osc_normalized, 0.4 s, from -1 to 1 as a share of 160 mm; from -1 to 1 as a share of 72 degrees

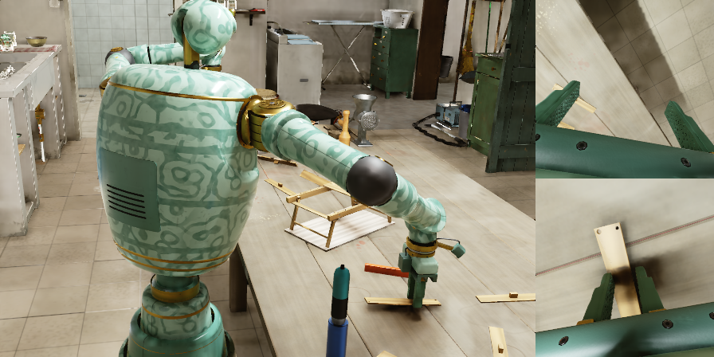R 212 -565 787, 0 0 -100, -77 -64 0, 29. L 495 278 1057, 0 0 -100, 0 100 0, 110. Base. Camera -985 -934 1507, 78 52 -34, 56 -83 2

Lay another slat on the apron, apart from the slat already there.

[0.045, 0.038, -0.025, 0.000, 0.000, 0.000, 0.48, 0.000, 0.000, 0.000, 0.000, 0.000, 0.000, -1.00, 0.000, 0.000, 0.000]
